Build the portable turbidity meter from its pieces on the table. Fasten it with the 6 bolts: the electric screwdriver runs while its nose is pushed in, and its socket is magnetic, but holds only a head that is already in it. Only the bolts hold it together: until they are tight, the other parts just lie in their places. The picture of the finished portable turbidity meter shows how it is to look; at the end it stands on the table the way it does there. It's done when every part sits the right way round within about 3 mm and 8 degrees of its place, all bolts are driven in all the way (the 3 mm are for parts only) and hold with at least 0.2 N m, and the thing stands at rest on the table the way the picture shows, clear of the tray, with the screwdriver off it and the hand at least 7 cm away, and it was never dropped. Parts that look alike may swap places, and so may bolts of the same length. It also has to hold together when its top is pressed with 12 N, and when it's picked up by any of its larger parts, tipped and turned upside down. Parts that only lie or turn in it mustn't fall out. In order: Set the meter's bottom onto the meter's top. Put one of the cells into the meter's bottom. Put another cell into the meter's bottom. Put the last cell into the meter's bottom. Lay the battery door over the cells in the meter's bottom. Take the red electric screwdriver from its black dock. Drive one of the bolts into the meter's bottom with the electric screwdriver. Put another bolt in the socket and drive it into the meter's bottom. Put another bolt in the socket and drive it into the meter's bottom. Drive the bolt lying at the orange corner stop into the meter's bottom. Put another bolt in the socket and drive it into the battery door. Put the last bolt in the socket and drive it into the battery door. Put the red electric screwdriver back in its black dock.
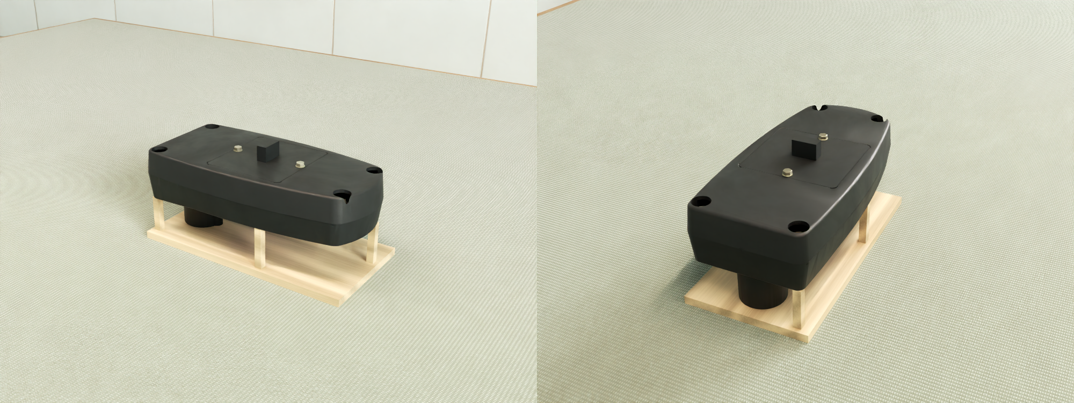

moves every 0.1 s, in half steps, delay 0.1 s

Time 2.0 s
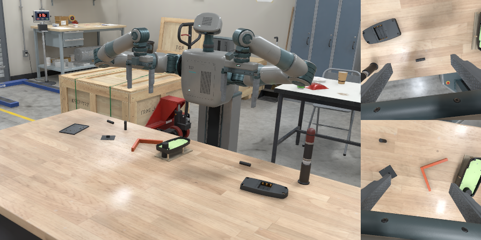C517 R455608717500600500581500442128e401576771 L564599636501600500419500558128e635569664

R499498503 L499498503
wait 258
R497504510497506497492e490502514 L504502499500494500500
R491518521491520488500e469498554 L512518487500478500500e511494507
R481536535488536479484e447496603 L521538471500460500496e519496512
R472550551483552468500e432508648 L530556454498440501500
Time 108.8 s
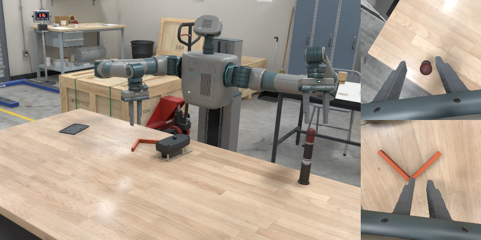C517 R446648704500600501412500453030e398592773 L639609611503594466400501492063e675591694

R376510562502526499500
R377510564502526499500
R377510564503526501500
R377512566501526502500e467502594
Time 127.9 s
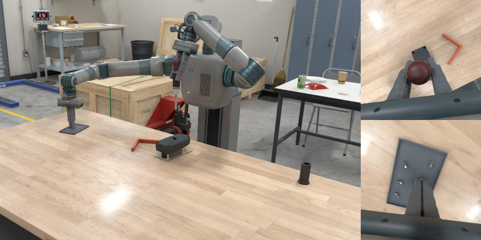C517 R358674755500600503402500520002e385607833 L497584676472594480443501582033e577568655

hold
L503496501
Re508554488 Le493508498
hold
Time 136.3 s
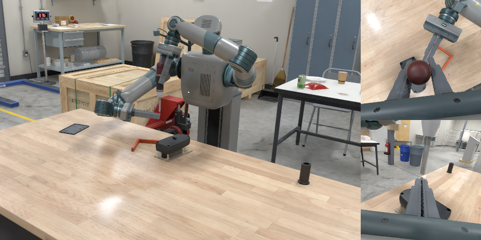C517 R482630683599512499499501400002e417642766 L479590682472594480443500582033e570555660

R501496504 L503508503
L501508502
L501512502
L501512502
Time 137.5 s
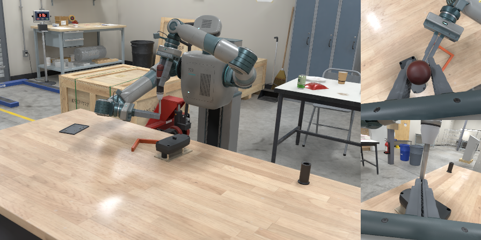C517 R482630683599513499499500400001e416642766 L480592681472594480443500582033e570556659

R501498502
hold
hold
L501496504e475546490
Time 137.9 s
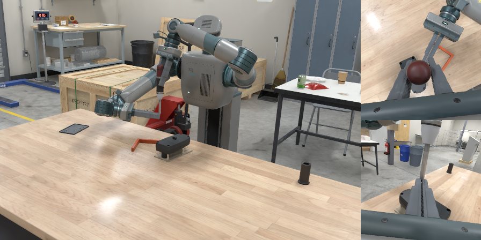C517 R482630683599512499499500400001e417642766 L479592681472594480443500582033e570557659

hold
hold
hold
hold
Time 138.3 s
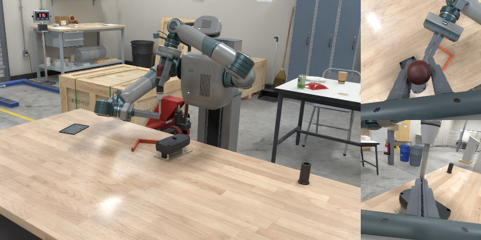C517 R482630683599512499499500400001e416642766 L479592681472594480443500582033e567562658

hold
hold
hold
hold
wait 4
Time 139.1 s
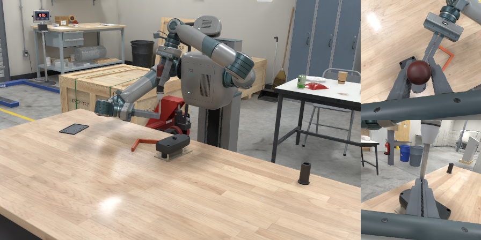C517 R482630683599512499499500400001e416642766 L479592682472594480443500582033e567562658

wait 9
R501498504500500500514
R501498504500500500508
hold
hold
hold
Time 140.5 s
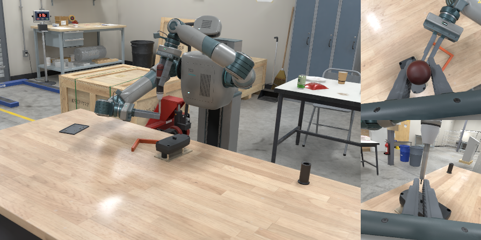C517 R482630683599512499499500400008e416642766 L479592682472594480443500582033e567562658

hold
hold
hold
hold
L501486502e503486503
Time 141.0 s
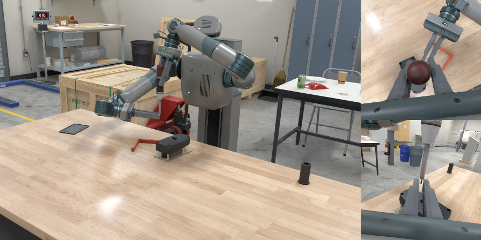C517 R482630683599512499499500400008e416642766 L479592682472594480443500582033e567562658

L500474500e512466508
L511470483e533452509
L522478457e553462505
L537494428
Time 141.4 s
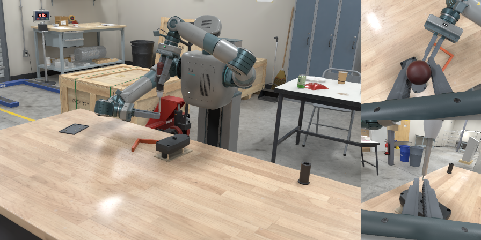C517 R482630683599512499499500400008e416642766 L480589679472594481443500582033e571556659

L545512404
R481496501498500501500 L548532396
R453490505497500503500 L549550398
R419486518492498512500 L542576418e560560477
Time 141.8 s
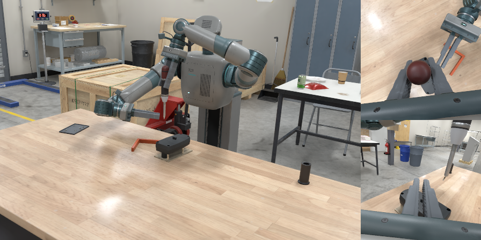C517 R479630683599512499499500400008e416641767 L488593663472594481443500582033e583561656

R395484533483498522500 L530598448
R381486547474496533500 L517602477
R375488558468494540500 L509590495
R372490563468490544500 L503562501
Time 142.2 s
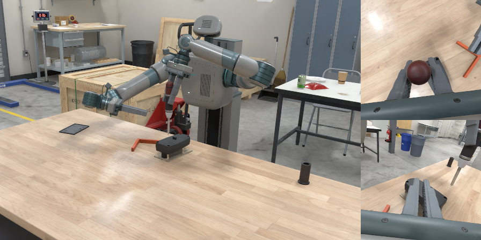C517 R461628689596527498501488401008e407633772 L491610656472594480443500582033e590571653

R373492565466486547500e447424541
R372492568468482546500e446410544
R370494569471480547504e444392549
R367498567473478547500e446382555
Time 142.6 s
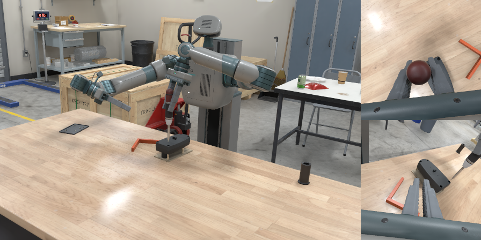C517 R440627699586551498515472405012e398619780 L491614656472594480443500582033e590573653

R365502568473476547500e454380558
R365508568473476547500e462396557
R364514569475474548505e469410559
R365524566475474548500e475422559 L503498503e498504501
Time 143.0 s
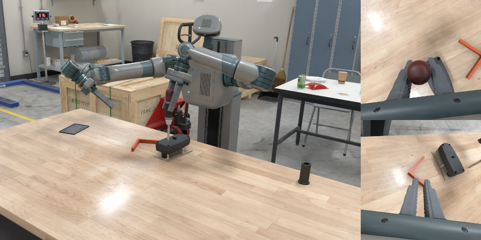C517 R418628710570571499536464414017e390601791 L491614656472594480443500582033e591573653

R367532561477474547503
R369536560477474547500e485458555
R370544562479472546505 Le497500499
R372548563481472546500e487490556
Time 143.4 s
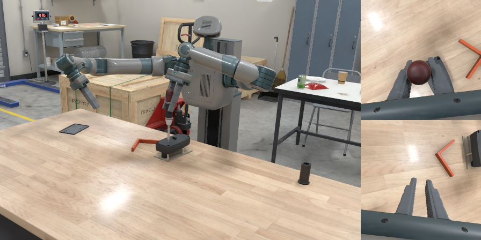C517 R393636721547588498560466427025e387593801 L491614656472594480443500582033e590574653

R373548561483470545504 Le497494499
R375554560487470545500e489508551
R375552558490468547504
R375554560492468546500
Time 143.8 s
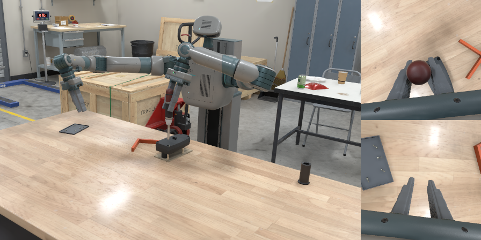C517 R375643729528596497576476440033e385593811 L491614656472594480443500582033e591573653

R373556561494468545503
R384560555496472540500
R401568548498476535500
R432570534499482526500
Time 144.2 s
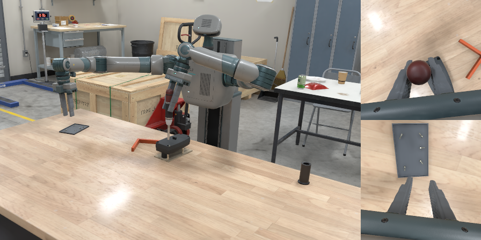C517 R355654739506600497588493454036e384596819 L491614656472594480443500582033e591573653

R465566520
R489548511
R500526504
hold
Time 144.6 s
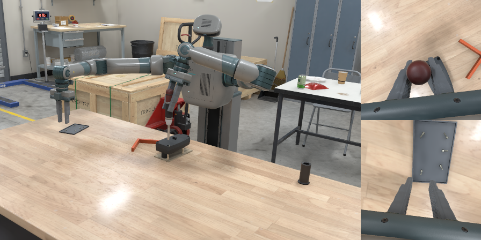C517 R350663741499600496591499458036e384599822 L491614656472594480443500582033e591573653

hold
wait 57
R503502501500500500473 L503498501
R503512501 L505504502
R503526501 L505512502
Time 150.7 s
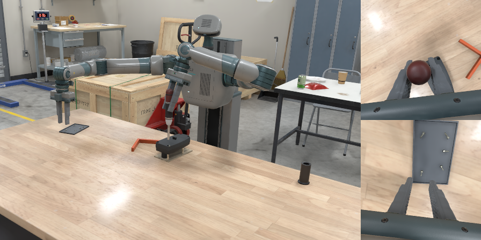C517 R350664741499600496591499458022e384600822 L491614656472594480443500582033e591573653

R503540501501502502500 L505518502
R503546501 L504522500
R505544502 L504520500
R505534502 L504514500
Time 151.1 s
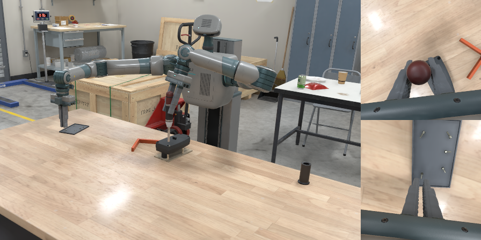C517 R350670741499600497590500457009e384603822 L491618656472594480443500582033e591575652

R503522501
R503514501
L503498501
hold
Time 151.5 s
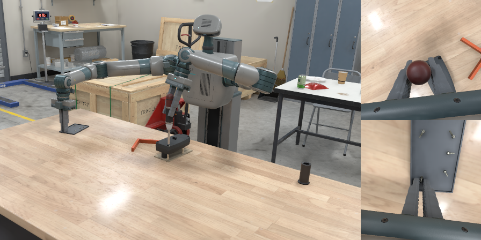C517 R351674741499600497590500457009e384604822 L492620656472594480443500582033e592576652

hold
hold
hold
Re500512496 Le488532496
hold
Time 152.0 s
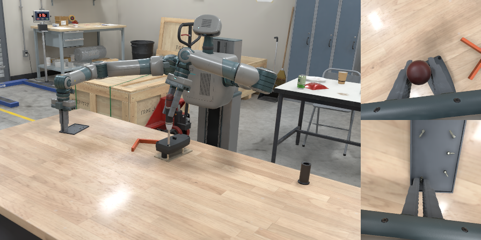C517 R351674741499600497590500457008e384604822 L492620656472594480443500582033e591577652

hold
hold
hold
hold
hold
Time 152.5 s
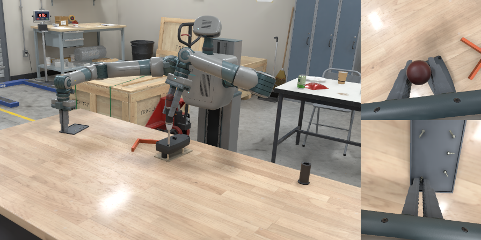C517 R351674741499600497590500457008e384605822 L492620656472594480443500582033e590580652

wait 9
R503500501500500500492
L503502501
L503508501
L503508501
hold
hold
